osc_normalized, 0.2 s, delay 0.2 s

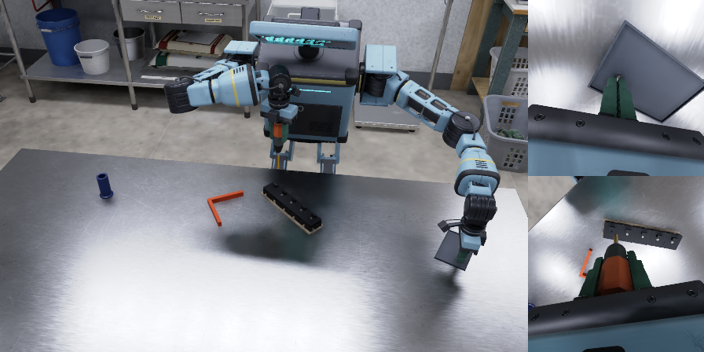R 333 -73 252, 0 1 -100, 36 93 1, 33. L 568 528 16, 0 0 -100, -99 11 0, 2. Base. Camera 1673 74 1133, -78 -11 -61, -14 99 0

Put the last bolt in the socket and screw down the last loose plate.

[0.000, 0.000, 0.000, 0.000, 0.000, 0.000, 1.00, -0.046, -0.089, 0.176, -0.070, 0.018, 0.000, 0.99, 0.000, 0.000, 0.000]
